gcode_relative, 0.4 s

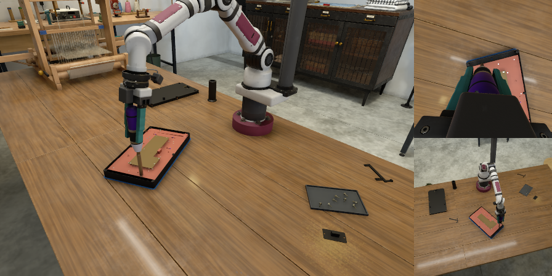R 540 17 167, 21 4 -98, 20 -98 0, 34. Camera 803 615 538, -57 -64 -52, -75 66 1

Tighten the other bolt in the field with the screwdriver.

G91 G1 X-0.1 Y-1.2 Z-4.9 A0.0 B0.0 C0.0 S0.1
